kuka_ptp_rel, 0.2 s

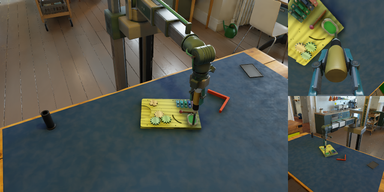R joints 6 90 134 133 1 -87 64, 786 -71 197, 6 2 -100, 94 34 6, 34. Torso joints 693. Base. Camera 1320 -602 872, -66 33 -67, 44 90 0

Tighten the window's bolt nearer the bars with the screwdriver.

PTP_REL {A1 1.24, A2 -0.39, A3 -15.6, A4 -15.5, A5 2.26, A6 4.91, A7 -1.62}
GRIP(24.5)
